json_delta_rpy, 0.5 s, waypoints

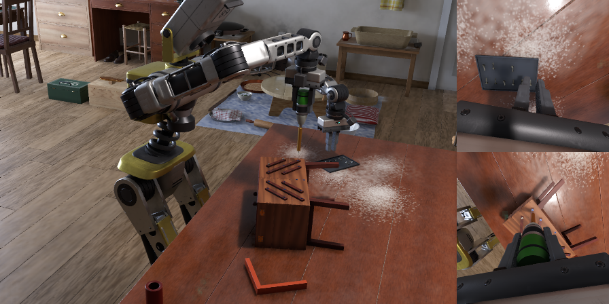R 412 109 336, 0 0 -100, 100 0 0, 37. L 420 405 93, -1 0 -100, -63 -78 1, 12. Base. Camera 987 -1352 885, -45 79 -41, 86 50 2

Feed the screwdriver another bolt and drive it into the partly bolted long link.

{"right": {"position": {"x": -0.3, "y": -0.3, "z": 0.4}, "rotation": {"roll": 0.0, "pitch": 0.1, "yaw": 0.0}, "grip": 0.00}, "left": {"position": {"x": 13.3, "y": 48.0, "z": -44.5}, "rotation": {"roll": 0.2, "pitch": -0.1, "yaw": 12.3}}}
